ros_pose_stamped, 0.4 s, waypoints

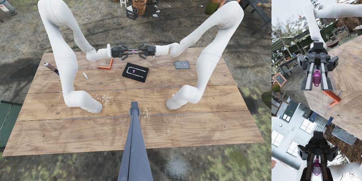R 449 -36 239, 0 100 0, -86 0 -51, 15. L 449 18 238, 2 -100 2, -88 -3 -48, 14. Camera -104 -3 800, 36 -2 -93, -5 -100 0
right_pose: {position: {x: 0.4494, y: -0.0364, z: 0.2387}, orientation: {x: -0.614, y: 0.352, z: 0.350, w: 0.614}}
right_gripper: {position: 0.0146}
left_pose: {position: {x: 0.4494, y: 0.0179, z: 0.2376}, orientation: {x: 0.363, y: -0.597, z: 0.619, w: 0.358}}
left_gripper: {position: 0.0144}

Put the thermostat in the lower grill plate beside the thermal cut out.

right_pose: {position: {x: 0.4491, y: -0.0360, z: 0.2386}, orientation: {x: -0.613, y: 0.352, z: 0.350, w: 0.614}}
right_gripper: {position: 0.0000}
left_pose: {position: {x: 0.4505, y: 0.0179, z: 0.2387}, orientation: {x: 0.363, y: -0.598, z: 0.619, w: 0.358}}
left_gripper: {position: 0.0286}
